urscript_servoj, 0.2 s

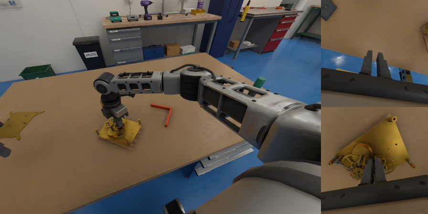R joints 75 8 -88 67 79 -84 122, 494 -3 75, -4 4 -100, -90 -44 2, 5. L joints 64 60 -54 107 81 -106 42, 421 301 198, 0 0 -100, 0 -100 0, 12. Torso joints 398. Base. Head -25 45. Camera 114 -34 514, 64 -30 -71, -42 -91 0
servoj([1.3138, 0.1476, -1.5369, 1.1724, 1.3875, -1.4575, 2.1346]) # right
rq_move(243) # right
servoj([1.1092, 1.0461, -0.9364, 1.8723, 1.4177, -1.8498, 0.7271]) # left
rq_move(227) # left
set_torso([0.398])
set_base([0.000, 0.000, 0.0000])
set_head([-0.4313, 0.7856])

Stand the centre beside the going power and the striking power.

servoj([1.3115, 0.1475, -1.5383, 1.1726, 1.3868, -1.4545, 2.1358]) # right
rq_move(255) # right
set_base([0.000, 0.000, -0.0001])
set_head([-0.4293, 0.7854])
